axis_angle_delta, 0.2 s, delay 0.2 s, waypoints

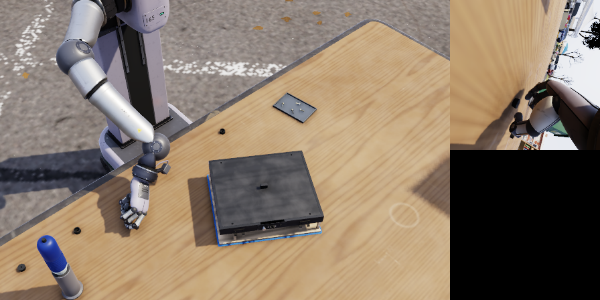R 573 -451 775, -31 -68 -67, 92 -38 -4, 19, tips 14 17 91, 14 61 92, 6 36 62, -8 34 55. Base. Camera 1203 -682 1788, -47 43 -77, 66 75 1

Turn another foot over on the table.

position: 0.0 0.0 -1.0; rotation: 0.33 0.72 0.61 0.1; gripper: 1.9; thumb: 0.0 -0.1 0.0; index: 0.0 0.0 0.0; middle: 0.0 0.0 0.0; ring: 0.0 0.0 0.0
base: 0.0 0.0 0.0
